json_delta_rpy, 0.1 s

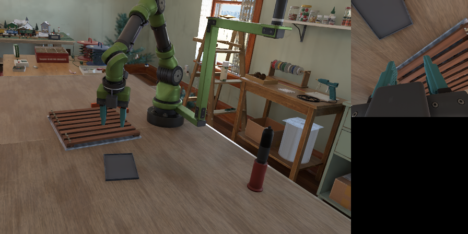R 312 210 114, -7 -21 -98, 89 -46 3, 50. Camera 584 1042 476, -49 -80 -36, -87 48 11

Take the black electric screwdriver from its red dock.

{"arm": {"position": {"x": -13.9, "y": 17.7, "z": 2.8}, "rotation": {"roll": 0.9, "pitch": -0.4, "yaw": 2.7}}}
